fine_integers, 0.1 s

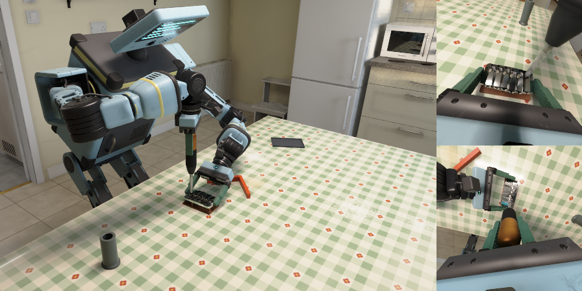R 465 -99 963, 0 0 -100, 50 -87 0, 34. L 498 -82 792, 5 -86 -50, -100 -5 -1, 104. Base. Camera 1109 -866 1429, -52 74 -41, 81 59 3
46485,-9880,96297,-30336,-8083,-87,3420,49812,-8233,79208,16352,-15543,9451,10394,0,0,0

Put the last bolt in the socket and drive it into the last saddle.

46396,-9926,96197,-30336,-8083,-93,0,49795,-8239,79219,16352,-15541,9455,9883,3,-19,0
